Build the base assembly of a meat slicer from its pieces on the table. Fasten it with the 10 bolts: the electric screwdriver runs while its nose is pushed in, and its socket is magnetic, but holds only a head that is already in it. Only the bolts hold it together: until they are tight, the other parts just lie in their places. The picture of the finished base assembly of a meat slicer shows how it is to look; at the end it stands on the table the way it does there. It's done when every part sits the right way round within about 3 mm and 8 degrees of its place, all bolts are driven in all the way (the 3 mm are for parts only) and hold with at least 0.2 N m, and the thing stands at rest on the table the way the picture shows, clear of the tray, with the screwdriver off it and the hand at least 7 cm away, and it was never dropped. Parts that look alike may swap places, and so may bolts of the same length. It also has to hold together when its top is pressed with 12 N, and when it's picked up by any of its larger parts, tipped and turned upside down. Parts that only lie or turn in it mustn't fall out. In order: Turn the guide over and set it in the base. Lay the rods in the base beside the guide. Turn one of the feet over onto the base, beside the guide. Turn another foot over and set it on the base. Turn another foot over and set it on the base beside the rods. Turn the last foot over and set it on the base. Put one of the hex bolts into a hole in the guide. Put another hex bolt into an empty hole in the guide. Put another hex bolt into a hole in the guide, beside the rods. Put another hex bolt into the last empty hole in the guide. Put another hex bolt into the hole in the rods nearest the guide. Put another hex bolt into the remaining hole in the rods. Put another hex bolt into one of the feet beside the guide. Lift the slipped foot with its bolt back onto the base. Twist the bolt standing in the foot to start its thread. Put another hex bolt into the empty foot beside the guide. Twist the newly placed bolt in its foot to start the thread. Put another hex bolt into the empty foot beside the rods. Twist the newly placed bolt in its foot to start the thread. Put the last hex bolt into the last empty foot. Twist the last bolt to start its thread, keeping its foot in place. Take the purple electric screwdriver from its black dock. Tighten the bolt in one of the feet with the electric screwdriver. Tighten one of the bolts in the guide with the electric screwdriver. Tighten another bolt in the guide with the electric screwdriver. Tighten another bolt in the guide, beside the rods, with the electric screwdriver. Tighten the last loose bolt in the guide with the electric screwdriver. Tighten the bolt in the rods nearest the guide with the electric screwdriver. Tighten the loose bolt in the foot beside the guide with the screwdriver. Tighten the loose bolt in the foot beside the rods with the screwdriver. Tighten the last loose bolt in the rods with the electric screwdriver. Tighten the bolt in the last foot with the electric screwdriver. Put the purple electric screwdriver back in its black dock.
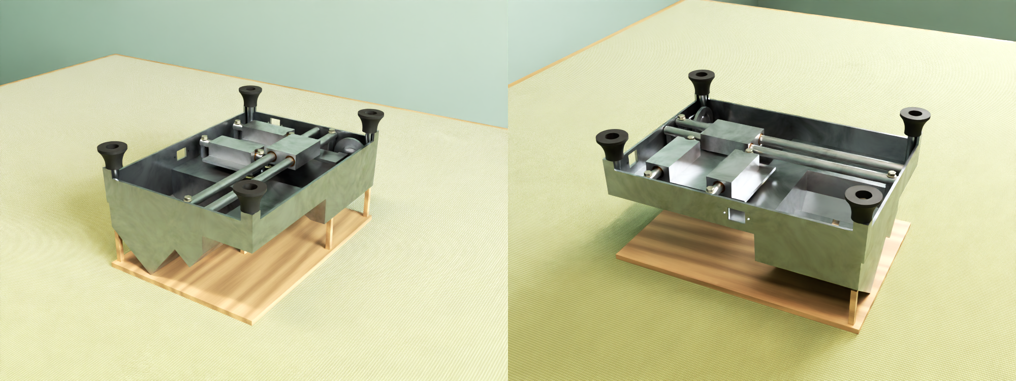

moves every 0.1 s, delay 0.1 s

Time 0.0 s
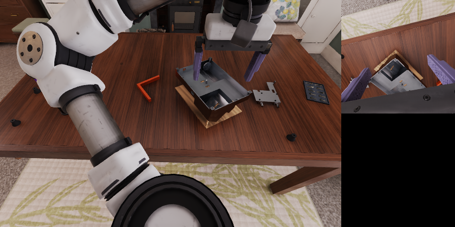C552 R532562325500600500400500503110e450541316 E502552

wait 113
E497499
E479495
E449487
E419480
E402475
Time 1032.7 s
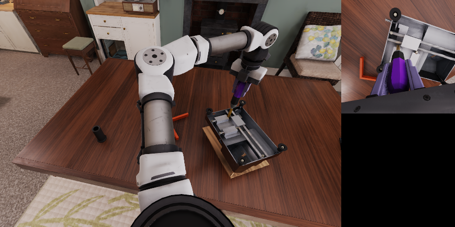C548 R571609378500600500574500433029e491554336 E511548

hold
hold
hold
hold
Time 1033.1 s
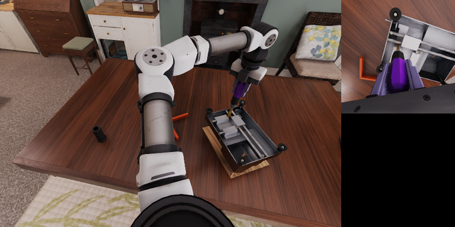C548 R571609378500600499574500433029e492554336 E511548

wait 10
R500503500
R500501500
R500498501
R500494501
R500491501
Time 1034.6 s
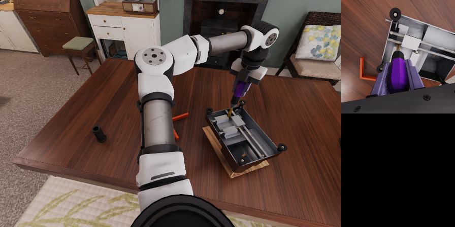C548 R571608378500600499574500433029e492554335 E511548

R500486501501500499500
R502485504503500498500
R503489508504500496500
R505494512506500495500
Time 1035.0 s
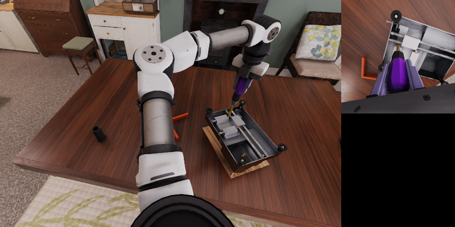C548 R572603379502600502574500433029e491552335 E511548

R505498513507500494500
R504500510506500495500
R502501507504500496500
hold
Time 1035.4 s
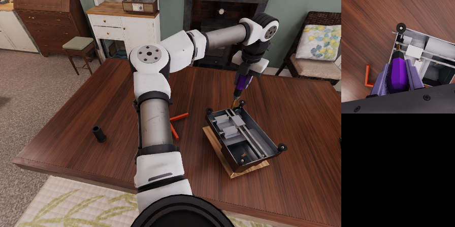C548 R574603384510599511574500433029e488552334 E511548

R500499501
hold
hold
hold
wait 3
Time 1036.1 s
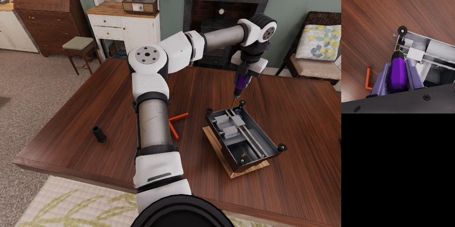C548 R574603385511599511574500433029e488552334 E511548

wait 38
R500501500
R500503499
R499505499
R499504500
R500503500
